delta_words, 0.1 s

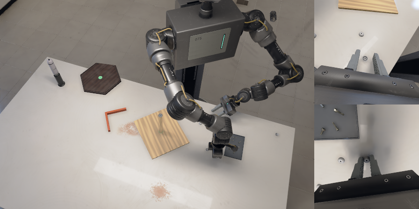R 276 1382 599, 0 100 0, -11 0 -99, 18. L 304 1359 847, -70 70 -12, -17 0 98, 36. Base. Camera 1402, -2 83 56, 100 3 0

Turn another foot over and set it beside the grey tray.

R right 0 close 3 L left 1 down 3 away 3 tipnear 1 cw 1 tipright 1 B500500500
